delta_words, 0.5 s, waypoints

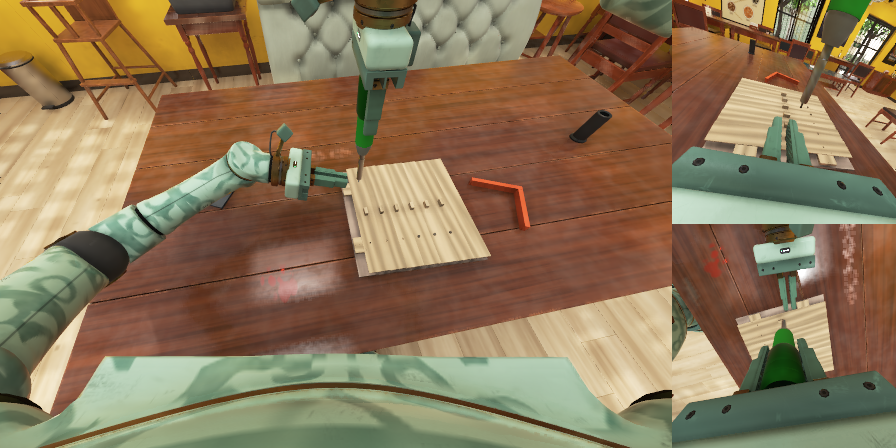R 51 223 324, 0 100 0, -10 0 99, 37. L 13 391 341, 97 23 1, 2 -7 -100, 8. Base. Head 0 60. Camera 498, 0 87 50, 100 0 0

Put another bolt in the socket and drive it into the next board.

R right 76 down 45 near 61 cw 32 close 17 L left 50 down 7 away 3 tipnear 36 ccw 12 tipleft 11 open 1 B500500500
